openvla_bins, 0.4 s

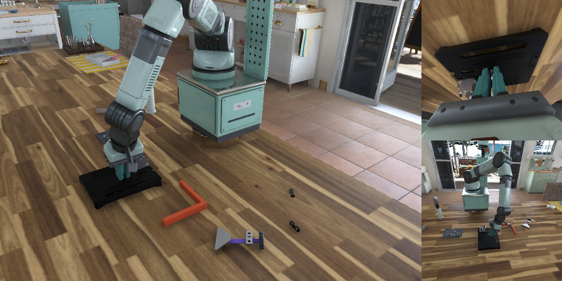R -257 96 1002, -20 69 70, -82 27 -50, 11. Camera 613, 1 -88 -47

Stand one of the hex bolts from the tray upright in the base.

127 133 131 128 128 128 0
